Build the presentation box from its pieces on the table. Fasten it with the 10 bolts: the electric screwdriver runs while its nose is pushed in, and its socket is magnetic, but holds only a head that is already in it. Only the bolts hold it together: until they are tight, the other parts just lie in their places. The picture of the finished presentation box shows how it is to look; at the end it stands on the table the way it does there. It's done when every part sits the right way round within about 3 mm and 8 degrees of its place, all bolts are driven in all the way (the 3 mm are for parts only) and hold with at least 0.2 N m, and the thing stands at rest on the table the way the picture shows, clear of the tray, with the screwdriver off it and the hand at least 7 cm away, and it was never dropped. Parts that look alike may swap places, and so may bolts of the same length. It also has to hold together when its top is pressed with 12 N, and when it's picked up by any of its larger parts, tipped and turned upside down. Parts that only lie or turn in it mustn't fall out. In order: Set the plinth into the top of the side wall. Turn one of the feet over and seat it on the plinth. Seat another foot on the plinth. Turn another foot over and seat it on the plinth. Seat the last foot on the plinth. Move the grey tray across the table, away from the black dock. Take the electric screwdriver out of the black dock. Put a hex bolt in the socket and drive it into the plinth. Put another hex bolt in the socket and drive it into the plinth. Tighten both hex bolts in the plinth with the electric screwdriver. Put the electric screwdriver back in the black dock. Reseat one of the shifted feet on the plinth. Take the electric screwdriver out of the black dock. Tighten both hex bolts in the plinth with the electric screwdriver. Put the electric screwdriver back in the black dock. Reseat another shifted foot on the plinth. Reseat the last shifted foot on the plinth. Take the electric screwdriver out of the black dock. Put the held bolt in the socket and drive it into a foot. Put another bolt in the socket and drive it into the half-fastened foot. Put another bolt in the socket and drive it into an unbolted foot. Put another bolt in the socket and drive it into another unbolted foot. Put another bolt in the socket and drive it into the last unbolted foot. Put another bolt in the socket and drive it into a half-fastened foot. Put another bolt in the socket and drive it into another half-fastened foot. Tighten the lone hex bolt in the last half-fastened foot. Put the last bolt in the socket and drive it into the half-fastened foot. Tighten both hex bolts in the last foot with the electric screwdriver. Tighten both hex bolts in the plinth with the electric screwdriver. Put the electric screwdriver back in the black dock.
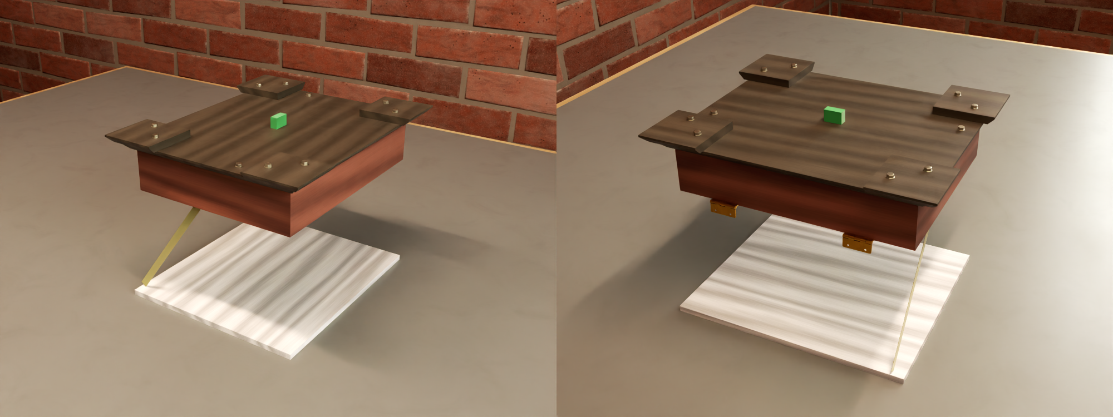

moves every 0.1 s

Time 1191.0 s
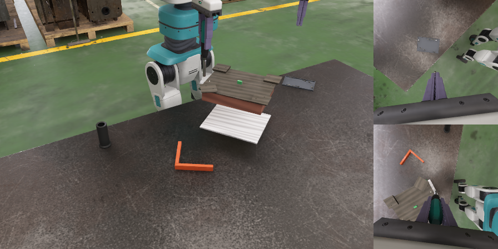C537 R517624533501600499453501588027e442563528 L635640637500600501401500515002e621593707

hold
hold
hold
hold
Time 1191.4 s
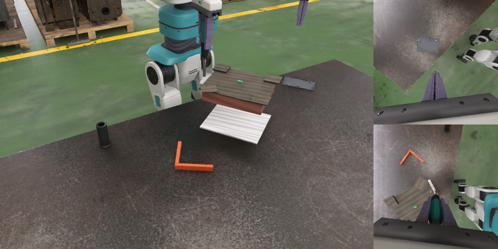C537 R517624533501600499453501588027e442563528 L635640637500600501401500515002e621593707

hold
hold
hold
hold
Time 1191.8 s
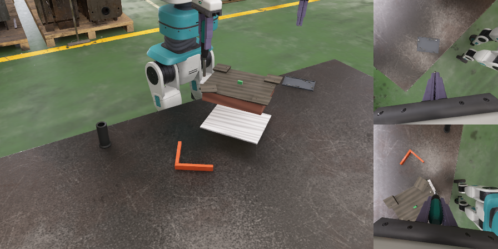C537 R517624533501600499453501588027e442563528 L635640637500600501401500515002e621593707

hold
hold
hold
hold
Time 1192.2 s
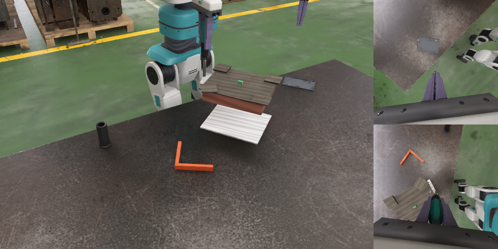C537 R517624533501600499453501588027e442563528 L635640637500600501401500515002e621593707

hold
hold
hold
hold
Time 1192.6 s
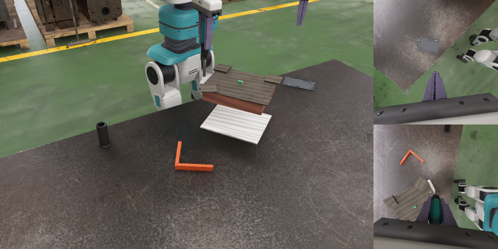C537 R517624533501600499453501588027e442563528 L635640637500600501401500515002e621593707

hold
hold
hold
hold
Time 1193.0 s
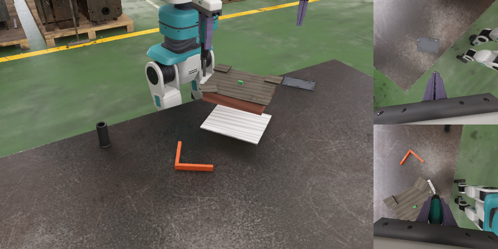C537 R517624533501600499453501588027e442563528 L635640637500600501401500515002e621593707

hold
hold
hold
hold
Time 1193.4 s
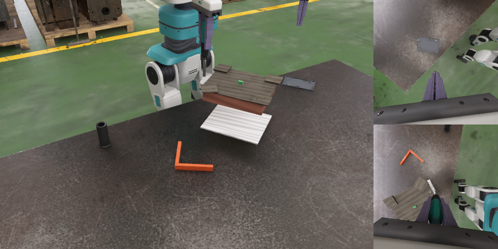C537 R517624533501600499453501588027e442563528 L635640637500600501401500515002e621593707

hold
hold
hold
hold
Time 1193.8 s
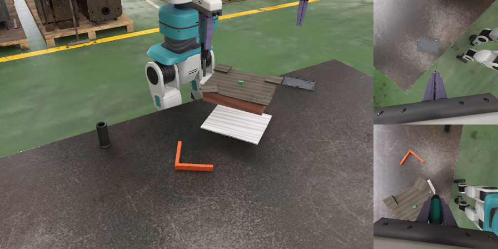C537 R517624533501600499453501588027e442563528 L635640637500600501401500515002e621593707

hold
hold
hold
hold
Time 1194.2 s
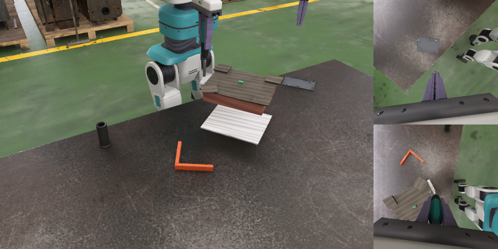C537 R517624533501600499453501588027e442563528 L635640637500600501401500515002e621593707

hold
hold
hold
hold
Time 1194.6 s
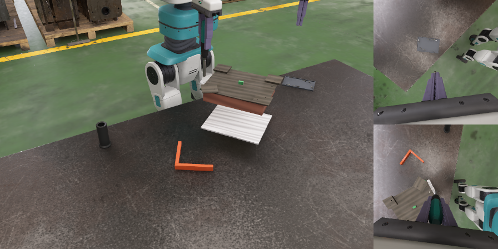C537 R517624533501600499453501588027e442563528 L635640637500600501401500515002e621593707

hold
hold
hold
hold
